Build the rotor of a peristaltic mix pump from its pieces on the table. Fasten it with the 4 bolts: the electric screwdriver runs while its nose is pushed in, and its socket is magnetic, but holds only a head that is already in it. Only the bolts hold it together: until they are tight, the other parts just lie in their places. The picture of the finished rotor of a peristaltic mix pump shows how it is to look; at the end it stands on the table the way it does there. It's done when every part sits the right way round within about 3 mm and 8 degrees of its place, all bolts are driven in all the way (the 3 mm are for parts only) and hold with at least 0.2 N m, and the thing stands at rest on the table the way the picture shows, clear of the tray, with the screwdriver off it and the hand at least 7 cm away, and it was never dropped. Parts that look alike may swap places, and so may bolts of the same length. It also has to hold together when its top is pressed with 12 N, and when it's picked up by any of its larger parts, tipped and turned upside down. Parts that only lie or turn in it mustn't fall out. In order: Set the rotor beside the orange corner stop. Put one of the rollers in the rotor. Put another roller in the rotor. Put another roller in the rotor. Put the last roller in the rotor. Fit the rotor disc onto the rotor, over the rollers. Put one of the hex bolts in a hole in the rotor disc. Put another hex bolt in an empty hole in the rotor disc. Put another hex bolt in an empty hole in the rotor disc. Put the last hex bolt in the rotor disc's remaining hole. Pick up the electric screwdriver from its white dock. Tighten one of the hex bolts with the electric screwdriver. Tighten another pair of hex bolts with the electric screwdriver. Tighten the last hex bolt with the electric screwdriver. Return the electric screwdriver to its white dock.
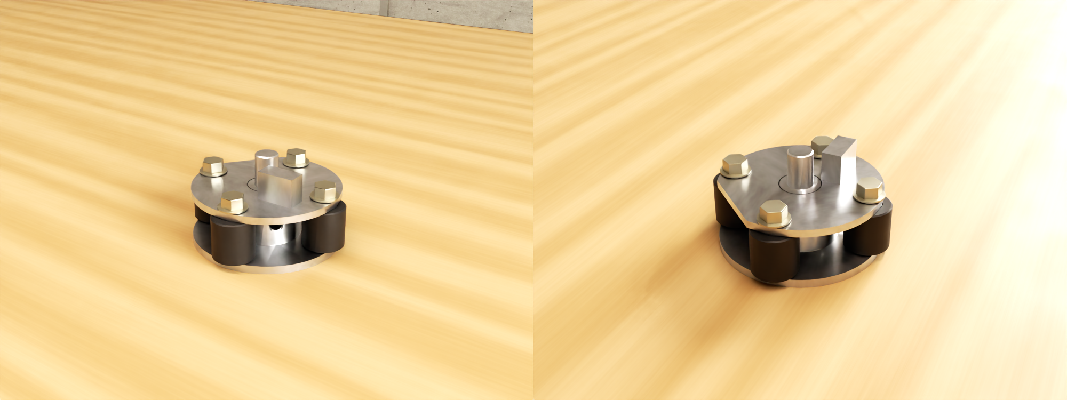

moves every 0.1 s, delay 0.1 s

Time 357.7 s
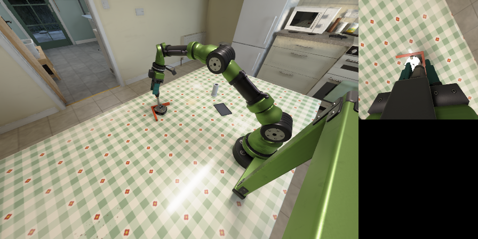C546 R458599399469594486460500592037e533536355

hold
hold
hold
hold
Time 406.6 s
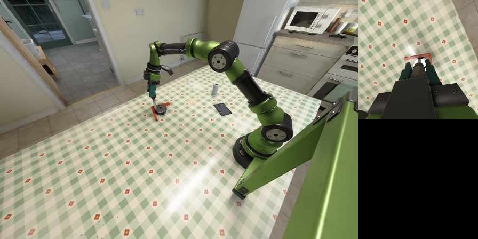C546 R456596389474596490460499592037e533532348

R499508500
R499508499e496503497
hold
hold
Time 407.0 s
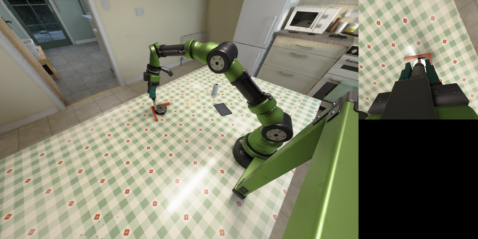C546 R456597389475596490460499592037e532532348

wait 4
R499504500
hold
hold
R500503500
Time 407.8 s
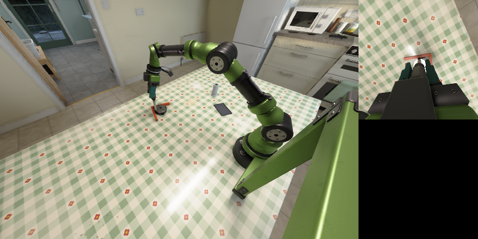C546 R456598389475596490460499592037e532533348

hold
hold
hold
hold
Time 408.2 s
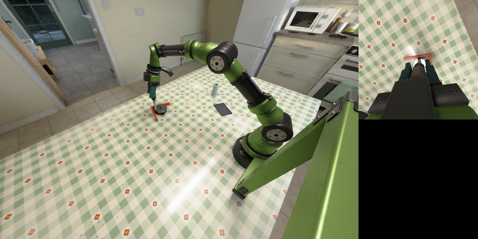C546 R456598389475596490460499592037e532532348

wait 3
R499502501
R498501503
R497500506
R496500511
R496501515
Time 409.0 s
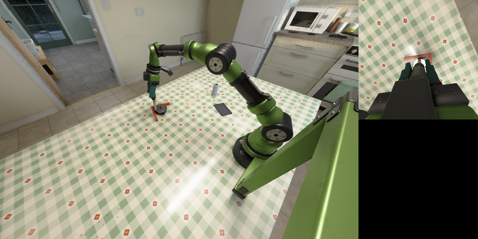C546 R456597390475596488460501592036e531535350

R498502517
R499502521
R502501522
R506502523
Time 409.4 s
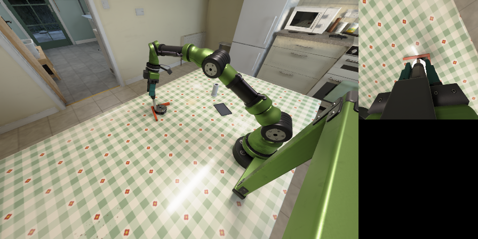C546 R455597393476595482460507591037e530541355

R510503523
R512503522
R509502508
R508503505
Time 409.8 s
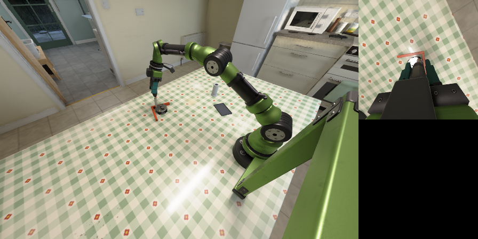C546 R458597399473595488460500592036e532537354

R505504505
R503506504
R502507504
R502507504
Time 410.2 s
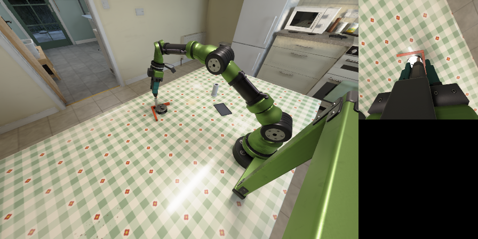C546 R459597399473595488460500592037e533537355

R503507503
R503507503
R503507504502501498500
hold
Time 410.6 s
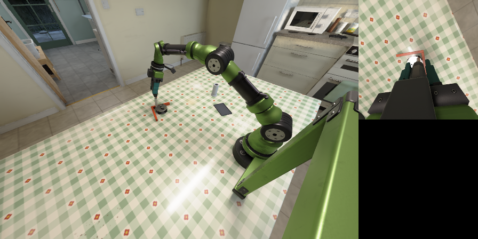C546 R459598399473596488459500591037e532537354

hold
hold
R504507503
hold
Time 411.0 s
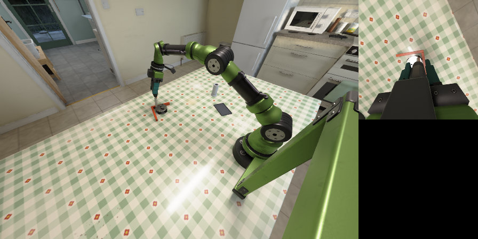C546 R459598399473596488460500592037e533537354

R503507503
hold
hold
hold
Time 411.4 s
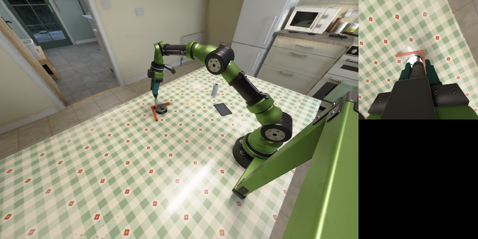C546 R459598399473596489460499592037e533537354

R503507503
hold
R503507503
hold
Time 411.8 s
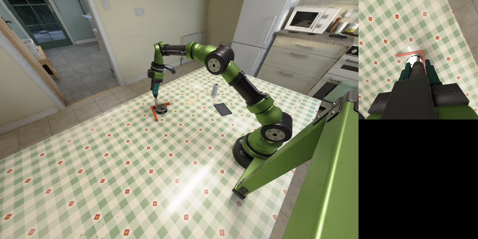C546 R459599399473596489460499592037e533537354

R502507503
hold
hold
R503507503
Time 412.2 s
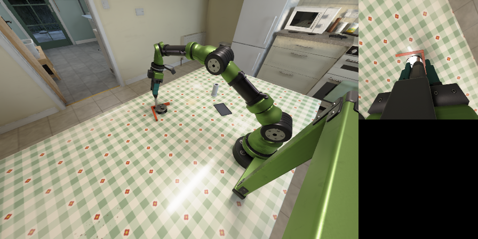C546 R459599399473596489460499591036e532537354

hold
hold
hold
R500505499
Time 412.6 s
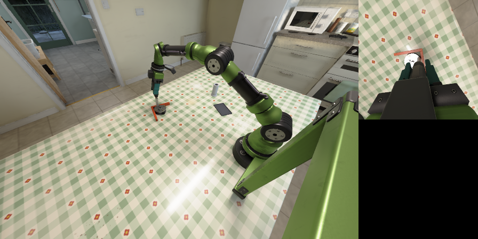C546 R459599400475596491460498592037e532537354

hold
hold
hold
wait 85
R498502499500500498500
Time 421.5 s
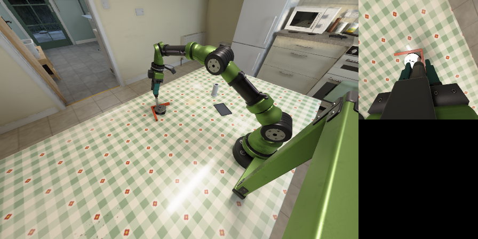C546 R459599400475596491460498592037e532537354

R496499498501500496500
R497500499501500497500
R501500499
R504500500
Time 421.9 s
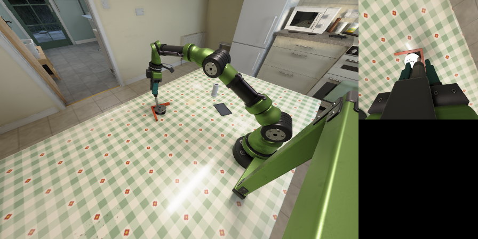C546 R459599399478597492460498592037e531539354

R507500501
R509500503
R509500504
R508501504
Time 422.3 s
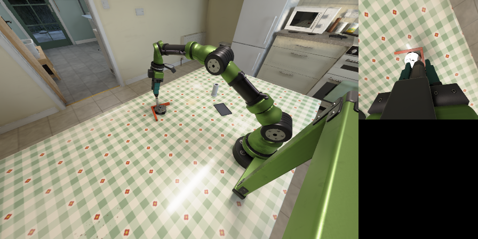C546 R461598400477597492460498592037e532536354

R508501504
R507502504
hold
hold
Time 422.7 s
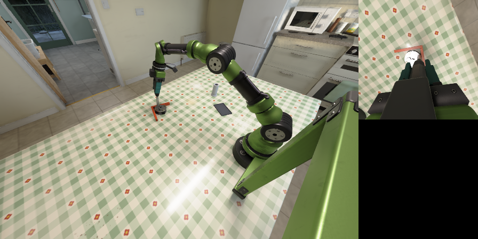C546 R462598401477597491460499592037e533536354

hold
hold
hold
hold
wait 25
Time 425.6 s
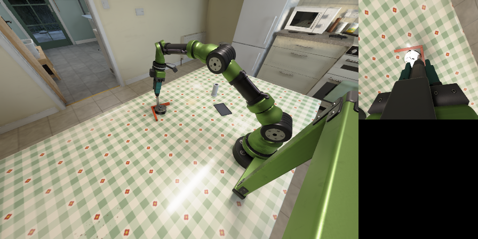C546 R462598401477597491460499592036e533536354

hold
hold
hold
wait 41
R501502501502501497500
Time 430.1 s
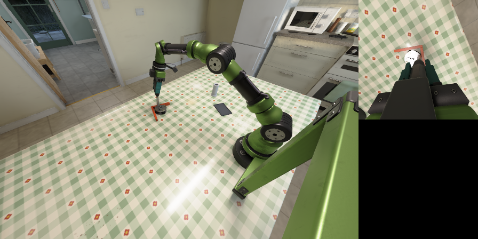C546 R462598401477597491460499592036e533536354

R499501501502501496500
R498500500502500495500
R497499499501500495500
R495498498501500497500
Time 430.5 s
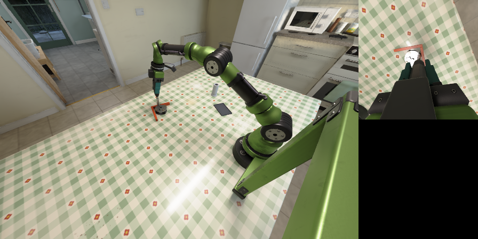C546 R461599400483598493460500592036e530539354

R495498498501500498500
R495497498501500498500
R496497499500500498500
R497497499
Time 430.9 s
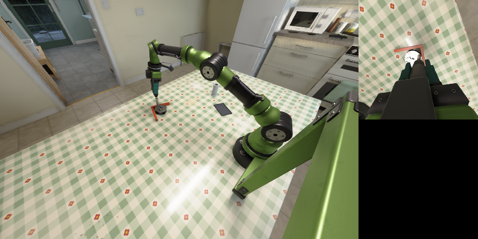C546 R460598400487599494460500592036e528543354

R499498500500500500500
hold
hold
hold
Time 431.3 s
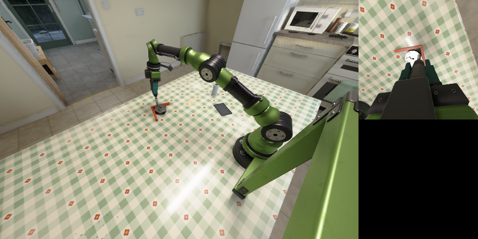C546 R459598400487599494460500592036e528544354

hold
hold
R500499500
hold
hold
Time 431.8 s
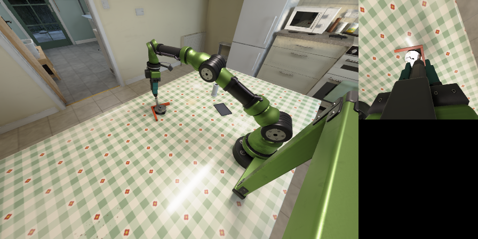C546 R459598400487599494460500592036e528544354

hold
hold
hold
hold
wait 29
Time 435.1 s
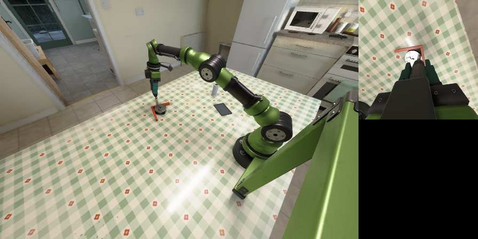C546 R459598400487599494460500592036e528544354

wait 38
R501498501
R502499501
R504499502
R506499503
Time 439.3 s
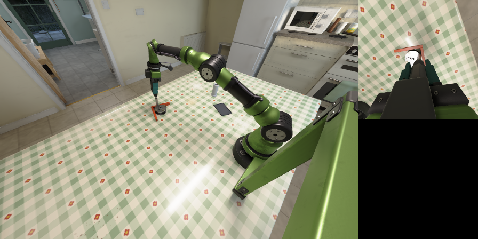C546 R460598400486599494460500592036e528543354

R507499503
R506499503
R505499503
R505499502500500500500
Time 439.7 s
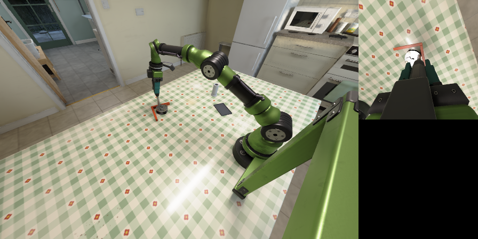C546 R462598401487599493460501592036e530541354

R503499501
R502499501
hold
hold
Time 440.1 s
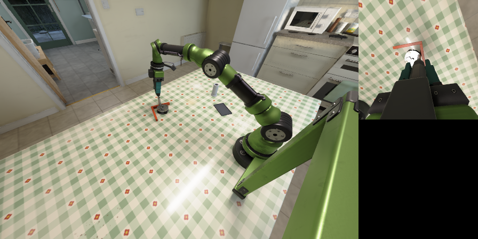C546 R463599402486599493460501592036e530540354

R500498500
hold
hold
hold
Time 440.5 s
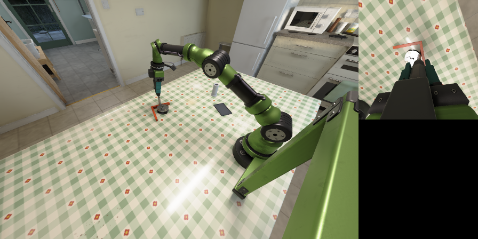C546 R463598402486599493460501592036e530540354

hold
hold
hold
hold
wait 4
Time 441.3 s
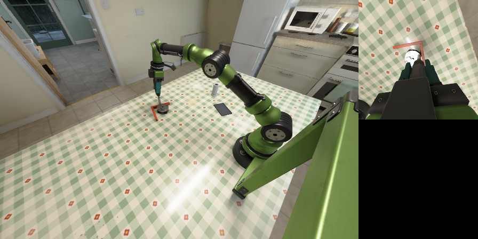C546 R463598402486599493460501592036e530540354

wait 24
R500499500500501500500
R500499500500503500500
R501499500500505500500
R501499500500507500500
R500499500500508500500
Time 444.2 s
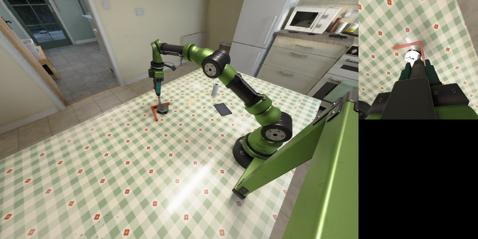C546 R464599402486599494466501594036e530539354

R499498499500508500500
R499498500499508500500
R500499500499508500500
R500499500500508500500
